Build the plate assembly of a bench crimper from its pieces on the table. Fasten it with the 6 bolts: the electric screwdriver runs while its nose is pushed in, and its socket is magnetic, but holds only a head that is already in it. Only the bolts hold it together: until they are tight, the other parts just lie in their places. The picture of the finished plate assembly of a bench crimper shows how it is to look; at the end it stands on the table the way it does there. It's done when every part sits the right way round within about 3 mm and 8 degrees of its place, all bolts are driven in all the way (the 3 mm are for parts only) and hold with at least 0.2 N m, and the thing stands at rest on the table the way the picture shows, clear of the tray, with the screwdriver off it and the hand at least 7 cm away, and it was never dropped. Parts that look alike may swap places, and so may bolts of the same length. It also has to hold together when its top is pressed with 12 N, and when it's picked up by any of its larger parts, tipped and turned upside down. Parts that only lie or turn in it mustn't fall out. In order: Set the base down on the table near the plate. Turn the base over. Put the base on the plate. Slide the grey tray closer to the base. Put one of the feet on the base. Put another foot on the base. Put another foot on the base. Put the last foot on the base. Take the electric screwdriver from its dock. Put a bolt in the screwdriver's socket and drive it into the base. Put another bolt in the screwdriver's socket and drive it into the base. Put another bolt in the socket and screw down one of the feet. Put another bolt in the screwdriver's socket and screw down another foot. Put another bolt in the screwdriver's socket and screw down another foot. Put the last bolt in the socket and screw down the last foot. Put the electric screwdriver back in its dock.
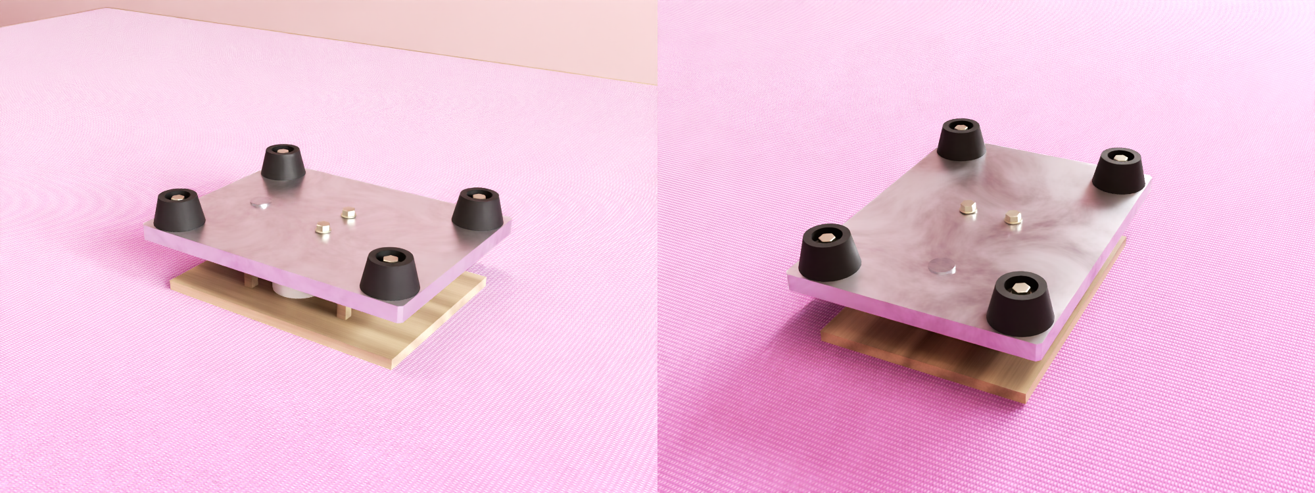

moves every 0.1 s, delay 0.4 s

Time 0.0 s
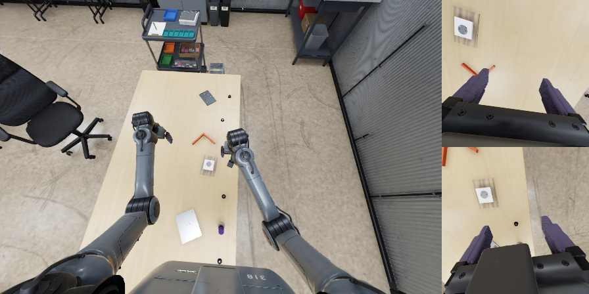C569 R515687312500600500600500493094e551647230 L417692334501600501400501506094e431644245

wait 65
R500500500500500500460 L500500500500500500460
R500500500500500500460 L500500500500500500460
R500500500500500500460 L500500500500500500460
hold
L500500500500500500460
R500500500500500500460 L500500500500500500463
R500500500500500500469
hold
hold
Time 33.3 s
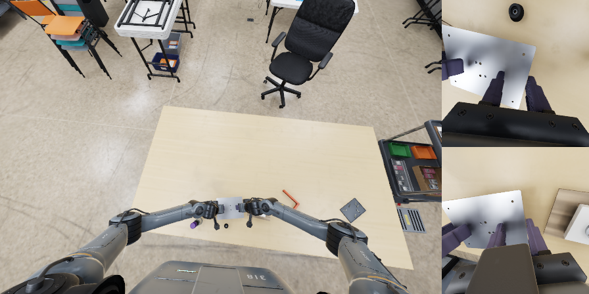C569 R530757247473596498596527506041e601638224 L498758244526597502404526493041e417646231

B462476476
B469480481
B477485486
B485490491
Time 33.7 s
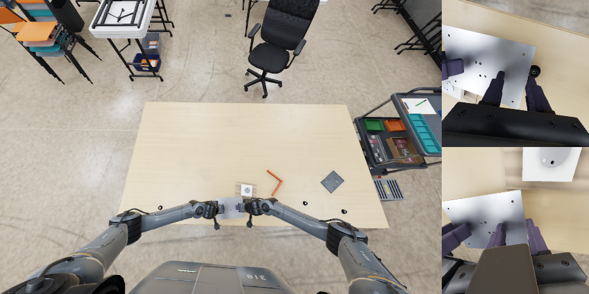C569 R531757247473596498596527506041e601638224 L499758244526597502404526493041e417646231

hold
hold
hold
hold
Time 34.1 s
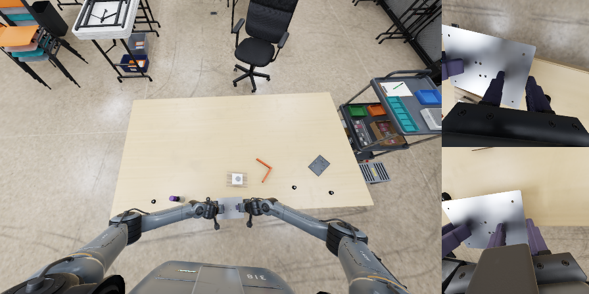C569 R531757247473596498596527506041e601638224 L499758244526597502404526493041e417646231

hold
hold
hold
hold
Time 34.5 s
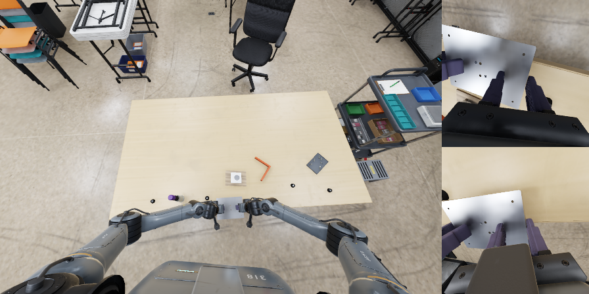C569 R530757247472596499596528507041e601638224 L498758244526597502404526493041e417646231

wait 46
R487502500 L511502502501500496500
R486511501501500503500 L509512503501500495500
R485515500501500502500 L509516503501500494500
R485515500 L509515502
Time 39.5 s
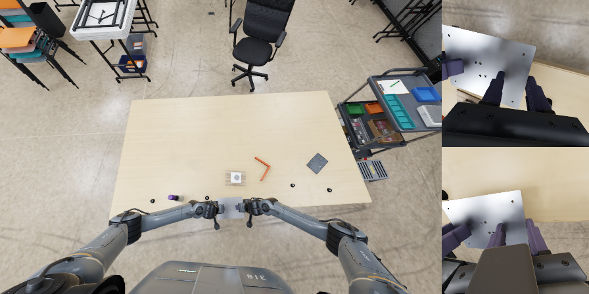C569 R530757247473596498596527506041e601638224 L498758244526597502404526493041e417646231

R486513500500500503500 L511511502501500495500
R488510499500500503500 L512508502
R488506498 L512505500
R487503498 L512502500
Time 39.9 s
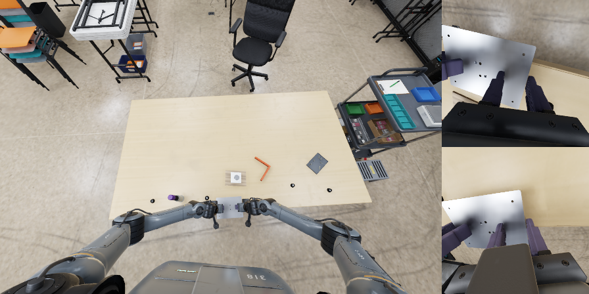C569 R530762248474596499596526506041e596640224 L498763245527596503404527494041e420647231

R488502499 L512501501
R488502500 L512500501
L512499501
R488498499
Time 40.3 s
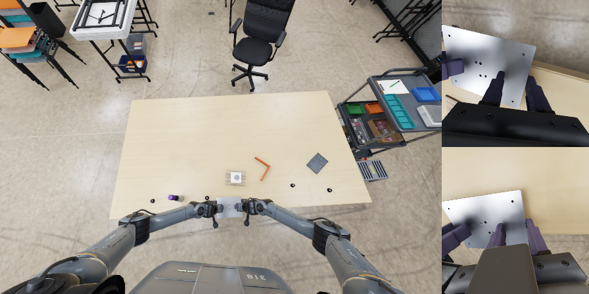C569 R529768248475597500597525506041e591643224 L497769245528596503404528494040e424648230

hold
hold
hold
hold
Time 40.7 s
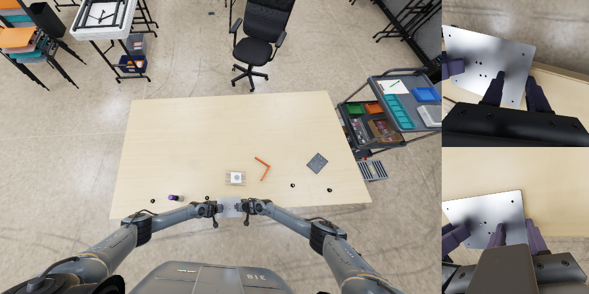C569 R529770248475597500597525506041e590643224 L497771245528596503404528494040e426648230

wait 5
R490497499 L510498501
R495497499 L505498500
R500497500 L500497500
R504497500 L496497500
R506491500 L494492500e487497503
R507483500 L494483500
R503477501e521490501 L497476501
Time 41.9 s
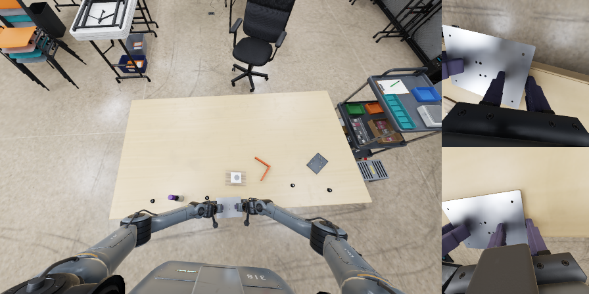C569 R530769248474596500596526506039e590643224 L497770245529596504405529494039e425648230

R501476501 L499475501
R500481500 L500481501
R500491499
L500499500
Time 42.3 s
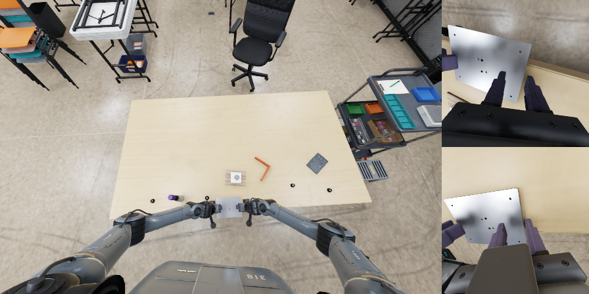C569 R532765248471596500596528507037e595641223 L495766245531595504405532494036e418647230

hold
hold
hold
hold
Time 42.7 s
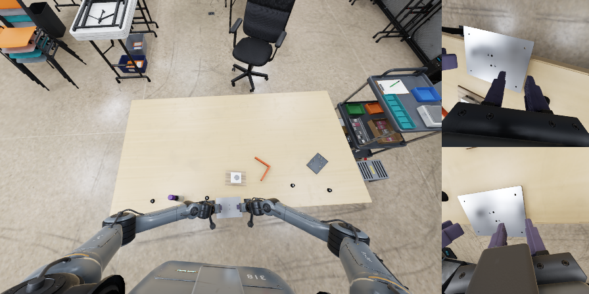C569 R532757248472596500596528507037e602638223 L495758245531595504405532494036e412645231

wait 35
R500497500
R500485500 L500498500
R500472500 L500495499
R501462501501501502500 L500494499
R500457501501502504508e527480497 L500494499
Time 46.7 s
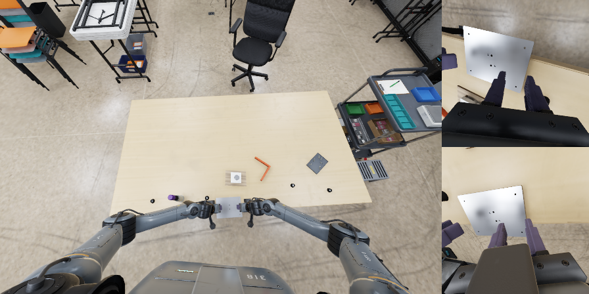C569 R532757248471596500596529507037e601638223 L495758245531595504405532494036e412645231

R500454504502503508500 L501493499
R498455509503504512500 L501492500
R497459511504505517500 L500491500
R495464513505506522500 L500490500
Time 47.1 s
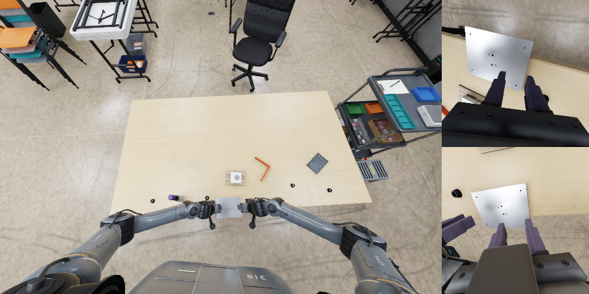C569 R532744248470595501595530506037e609633222 L495756245531595504405531494036e411645231

R495470514505507523500 L500490500
R496474516504507523500 L500489500
R496476516504506524500 L500489500e494497504
R497477516504506524500 L500490500
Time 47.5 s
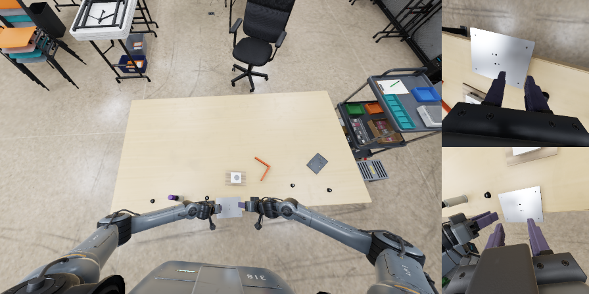C569 R531725252451587508587549502045e621624218 L495753245531595504405532494036e409644230

R497477515504505524500 L500491500
R497477514503504524500 L499492500
R498477515502504524500 L499493500
R499477515502504524500 L500493500
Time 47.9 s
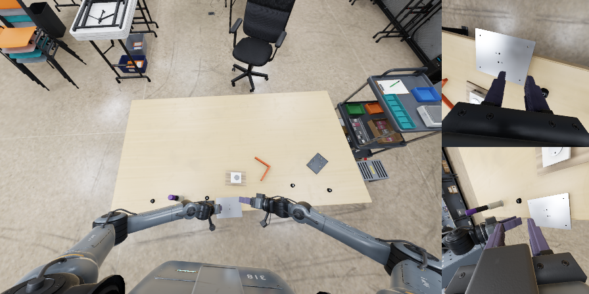C569 R529713259425564519565576498045e627618212 L495748245531595504405532494036e406643231

R500476514502503524500e492510500 L501495499
R500476512502503522500 L500496500
R500481510502502518500 L500496501
R500488507501501513500 L500497500
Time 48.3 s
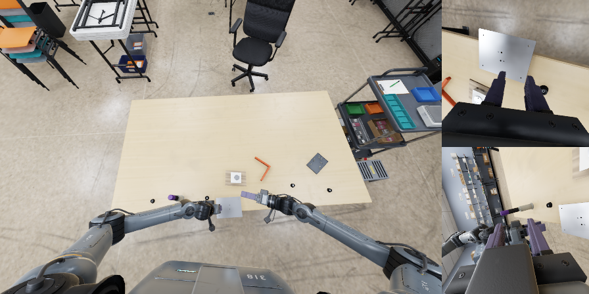C569 R529703265409533526533594498045e626619210 L495744245531595504405532494036e404642231

R500493505501500507500
R500498501500500502500
hold
hold
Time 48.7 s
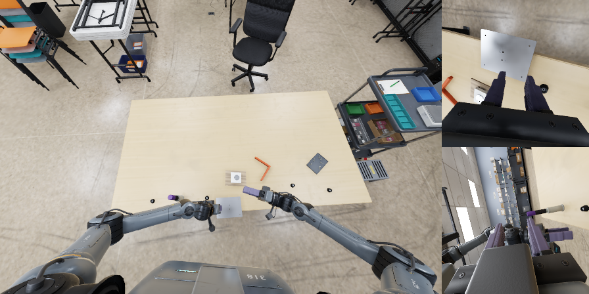C569 R529694270405504530504600500045e622624209 L495742245531595504405532494036e403642231

hold
L500499502
L498497509
L496494519501500500500e498498502
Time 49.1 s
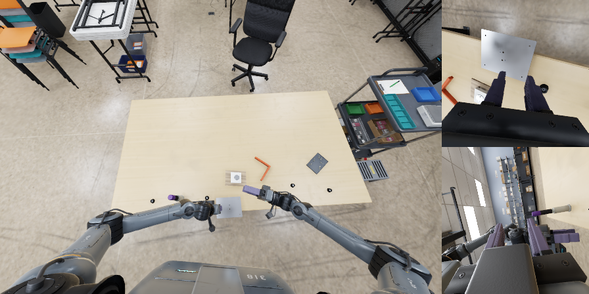C569 R529692270405500530500600500045e621625209 L495742245531595504405532494036e403642231

L493491530502499500500e496498501
L490488538502499499500e495497501
L486485546502499499500e494496502
L481481552503499499500e493496503
L476477556504500499500e491495503
